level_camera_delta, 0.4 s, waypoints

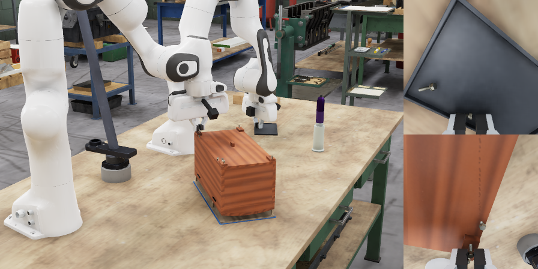R -14 558 1755, 0 100 0, -88 0 -48, 6. L 233 736 2341, 0 100 0, 51 0 -86, 10. Camera 757, 0 32 95, 100 1 0

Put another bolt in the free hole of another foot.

R500502500500500500494 L500500500500501500490
